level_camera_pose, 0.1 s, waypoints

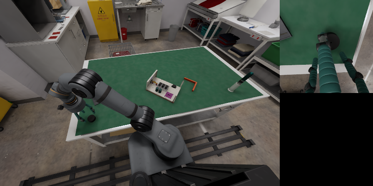R -396 664 289, 0 100 0, 84 0 -54, 79. Base. Camera 720, 0 80 60, 100 0 0
R401666322500600500584500446079 B500500500

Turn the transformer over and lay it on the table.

R401672322 B500499500
